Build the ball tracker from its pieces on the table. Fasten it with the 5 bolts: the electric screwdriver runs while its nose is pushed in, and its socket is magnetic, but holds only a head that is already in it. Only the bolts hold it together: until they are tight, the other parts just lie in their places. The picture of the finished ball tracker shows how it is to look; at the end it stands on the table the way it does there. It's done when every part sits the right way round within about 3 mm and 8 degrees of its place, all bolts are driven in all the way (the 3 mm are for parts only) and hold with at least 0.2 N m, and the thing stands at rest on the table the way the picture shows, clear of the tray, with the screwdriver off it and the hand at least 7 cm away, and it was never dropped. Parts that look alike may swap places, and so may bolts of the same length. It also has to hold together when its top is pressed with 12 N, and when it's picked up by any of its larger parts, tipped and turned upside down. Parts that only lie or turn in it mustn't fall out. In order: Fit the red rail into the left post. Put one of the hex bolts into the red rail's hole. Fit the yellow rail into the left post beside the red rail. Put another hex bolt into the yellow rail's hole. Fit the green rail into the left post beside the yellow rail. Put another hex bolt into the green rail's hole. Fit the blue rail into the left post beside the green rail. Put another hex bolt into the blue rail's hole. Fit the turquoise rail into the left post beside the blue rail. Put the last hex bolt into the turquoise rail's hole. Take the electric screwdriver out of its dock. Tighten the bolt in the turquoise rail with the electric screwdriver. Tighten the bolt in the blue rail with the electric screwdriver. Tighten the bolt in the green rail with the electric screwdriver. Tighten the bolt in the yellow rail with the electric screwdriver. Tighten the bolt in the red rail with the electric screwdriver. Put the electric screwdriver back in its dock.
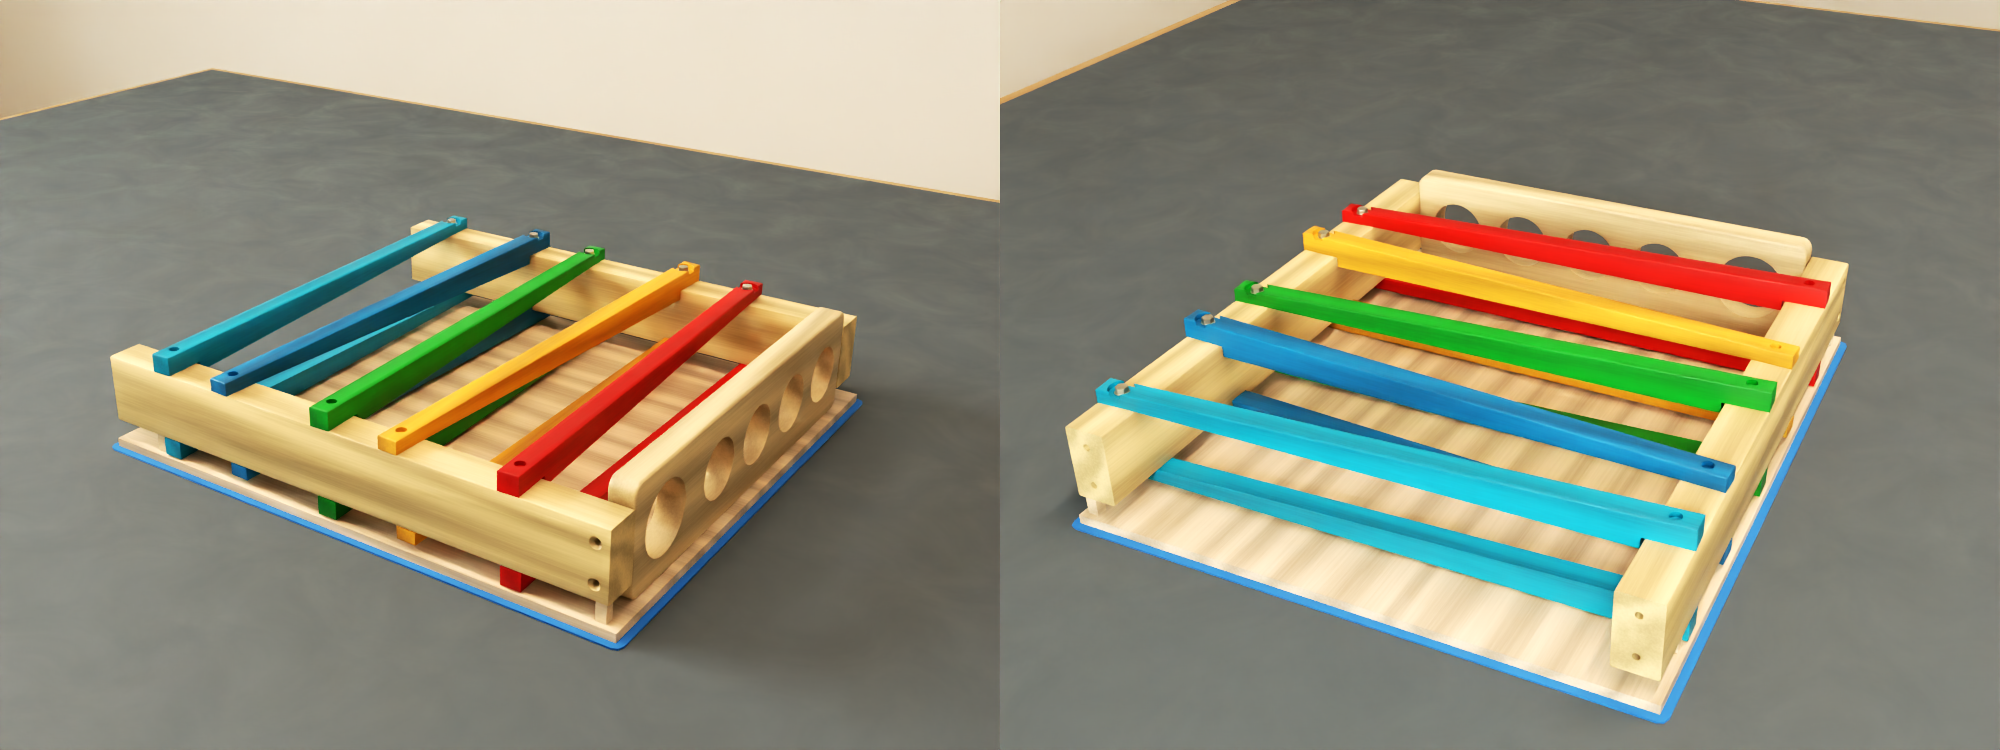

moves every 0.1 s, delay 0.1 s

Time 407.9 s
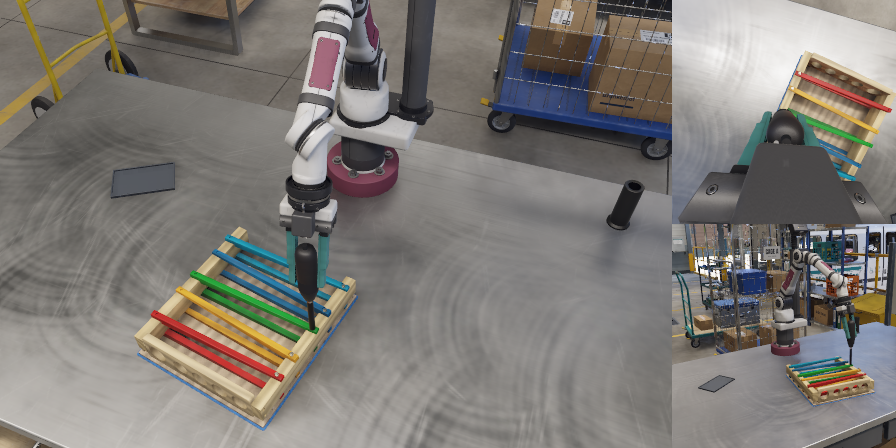C547 R483698398494595469403502524035

hold
hold
hold
hold
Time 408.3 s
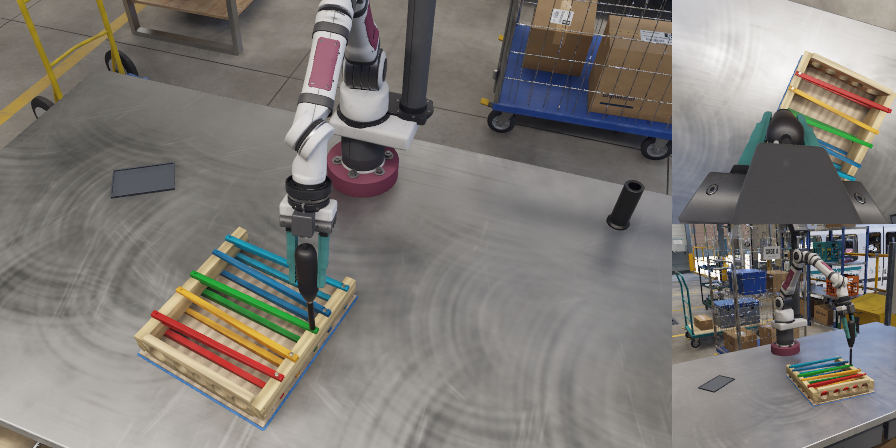C547 R483698398494595469403502524035

hold
hold
hold
hold
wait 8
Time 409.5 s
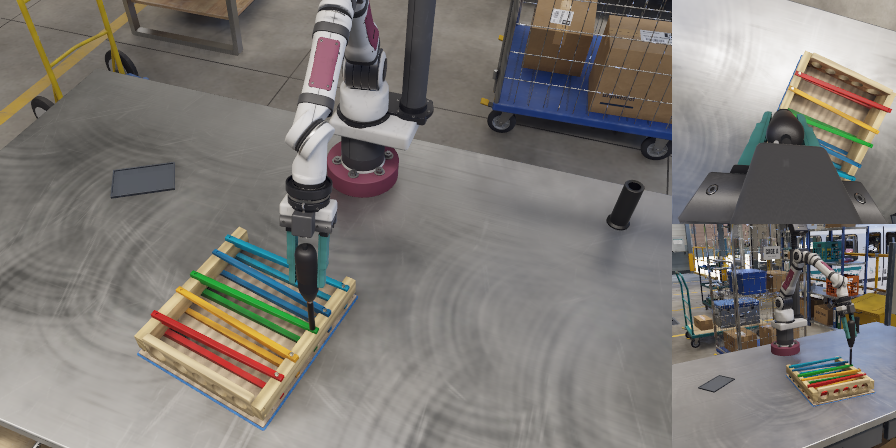C547 R483698398494595469403502524035

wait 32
R500501500
R500499500
R500495500
R499491499
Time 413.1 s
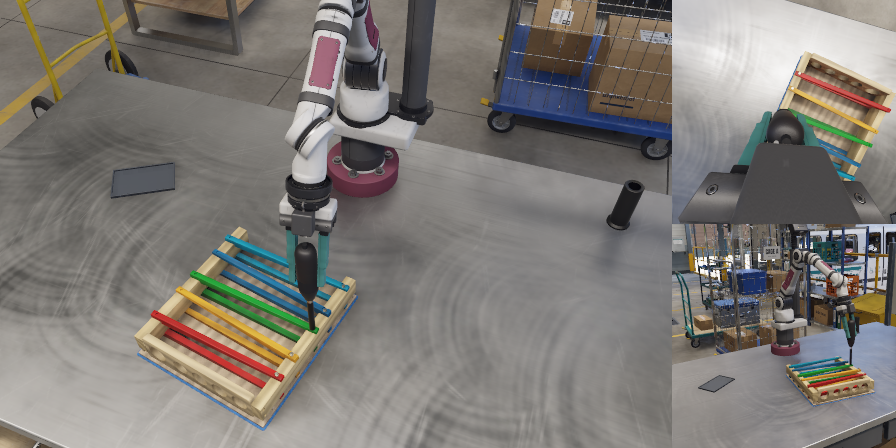C547 R483697398494595469403502524035

R496487494
R493487488
R489491481
R485495476
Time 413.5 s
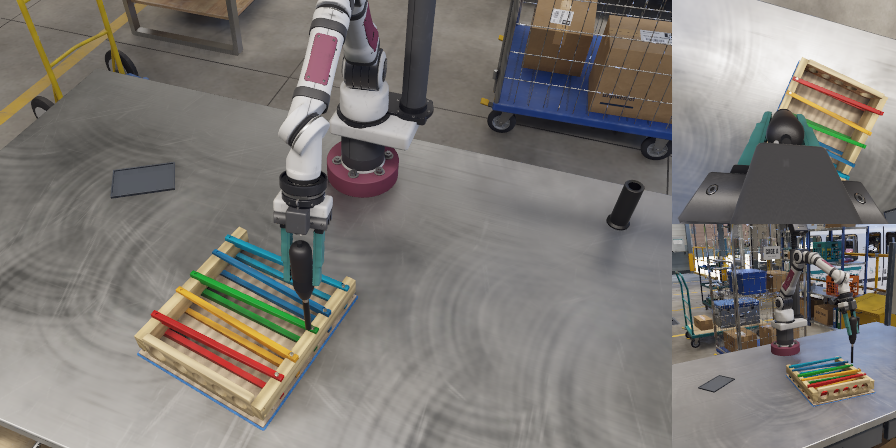C547 R480693395494595469403502524035

R486498477
R489500481
R492500487
R495500492
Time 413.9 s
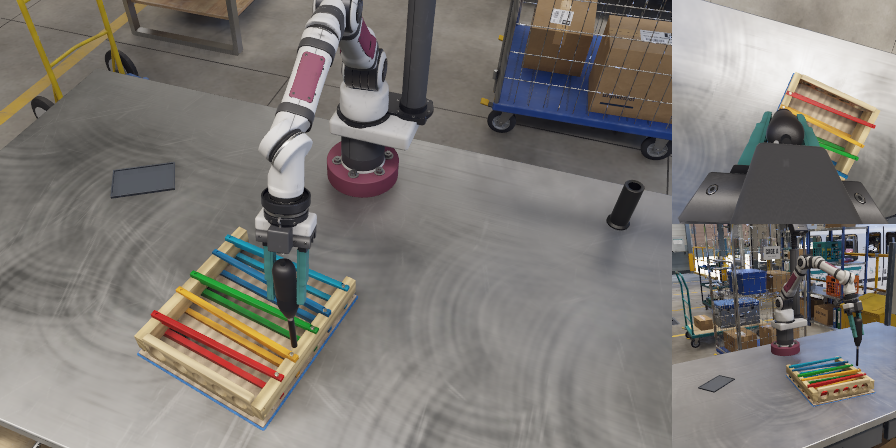C547 R475693386494595469403502524035

hold
R499499499
hold
hold
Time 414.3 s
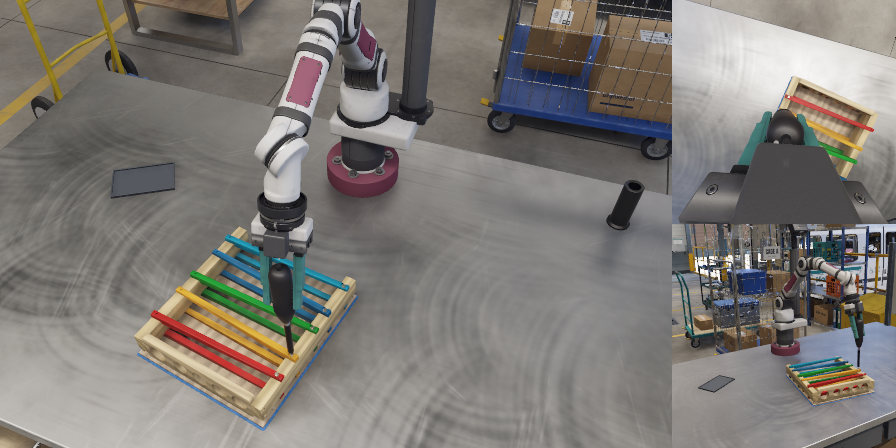C547 R474693384494595469403502524035

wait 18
R500500500
R501501499
R501502499
R500502500
R500502501
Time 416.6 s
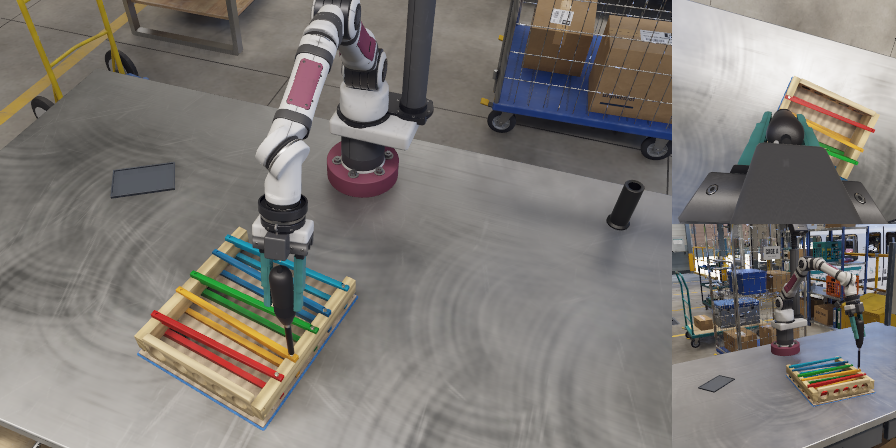C547 R474694384494595469403502524035

R500501500
R499501500
hold
R500502501
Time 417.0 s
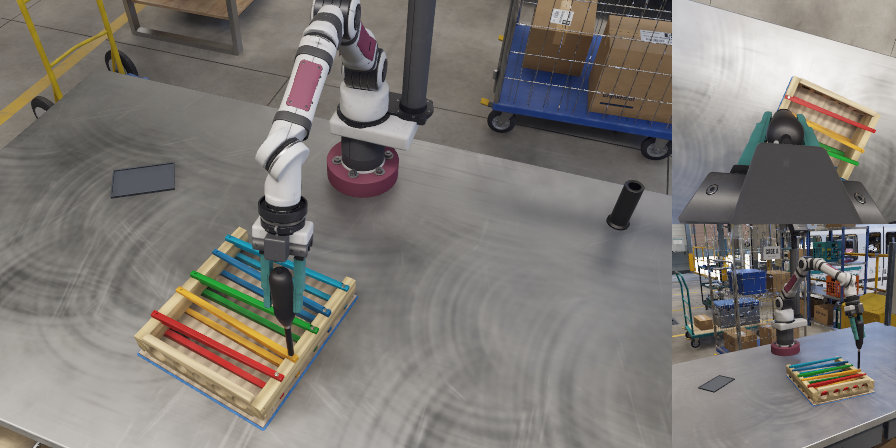C547 R474694384494595468403502524035

hold
R500503500
R500504500
hold
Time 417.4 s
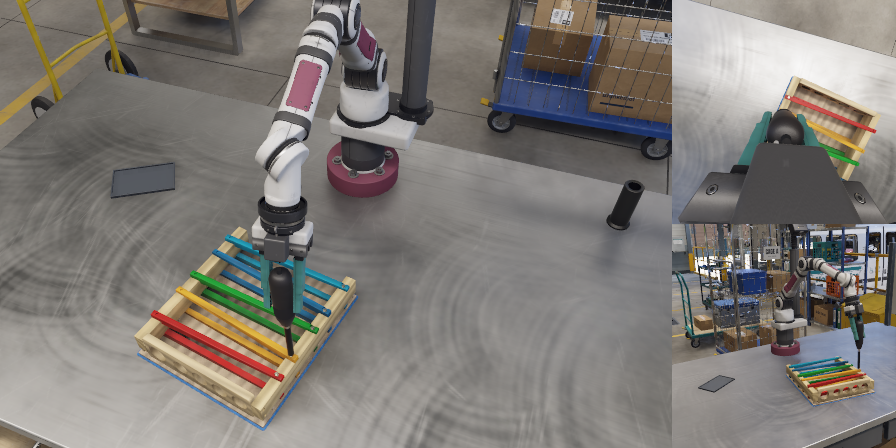C547 R474695384494595468403502524035

hold
R501503501
hold
R500503500
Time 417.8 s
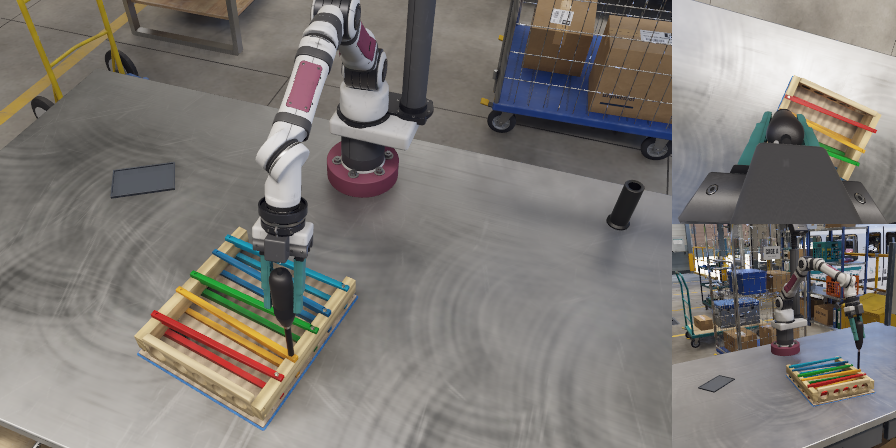C547 R474695384494595469403502524035

R500503500
hold
R500503500
hold
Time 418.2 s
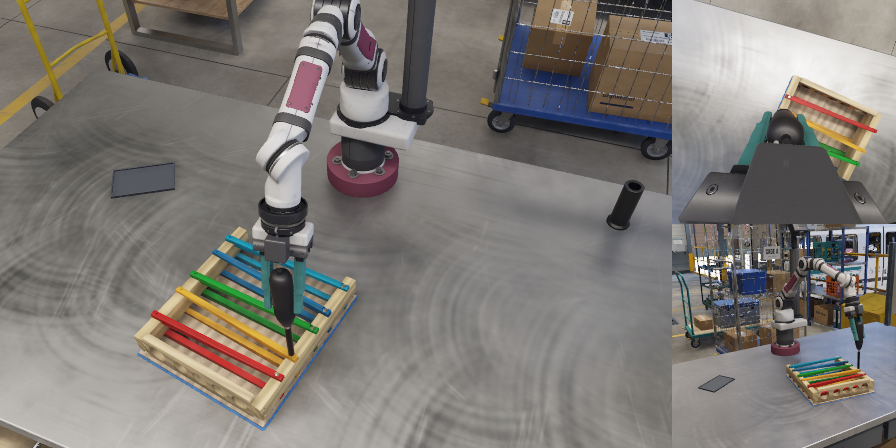C547 R474695384494595469403502524035

R500503500
hold
R500504500
hold
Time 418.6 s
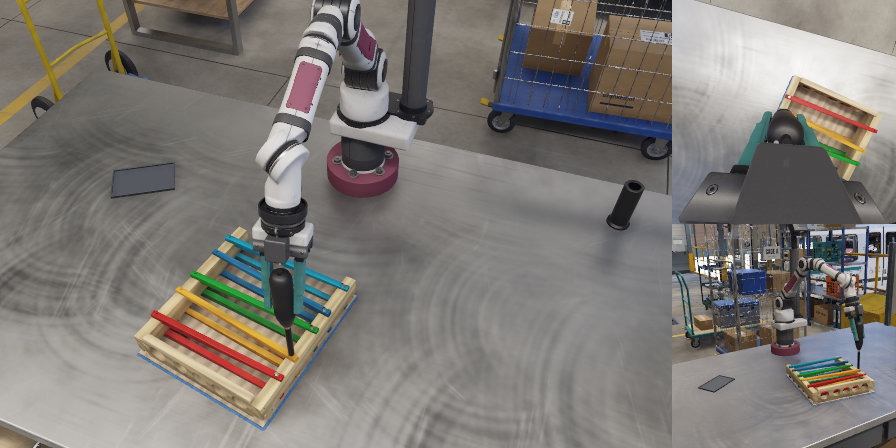C547 R474696384494595469403502524035

hold
hold
hold
R501504500
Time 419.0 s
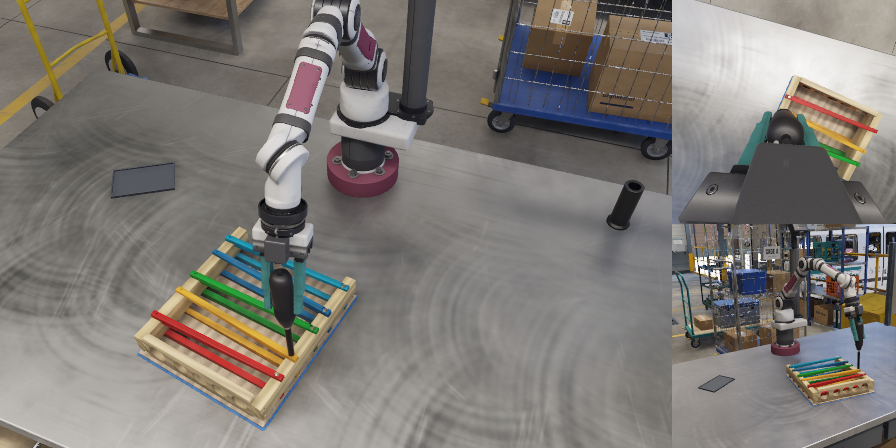C547 R474696384494595469403502524035

hold
hold
R500503500
hold
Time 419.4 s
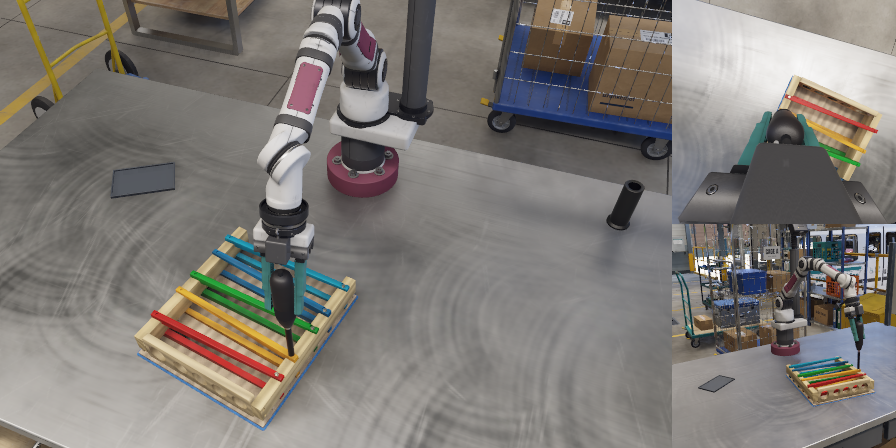C547 R474696384494595469403502524035

hold
R500504500
hold
hold
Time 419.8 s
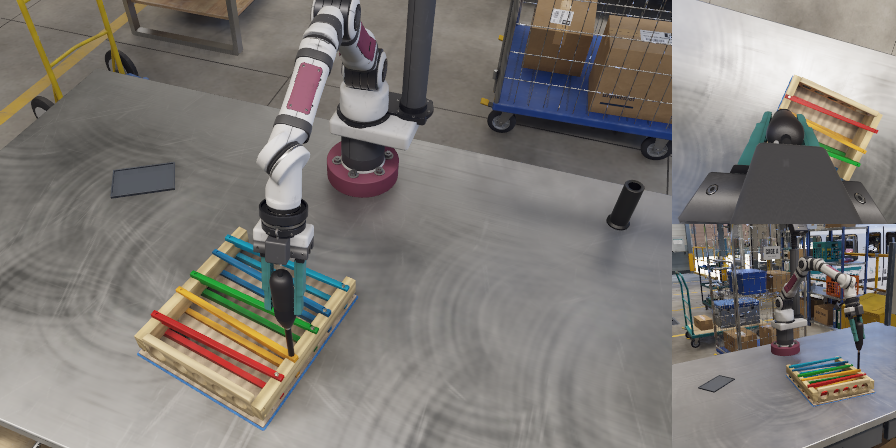C547 R474696384494595469403502524035

hold
R500504500
hold
hold
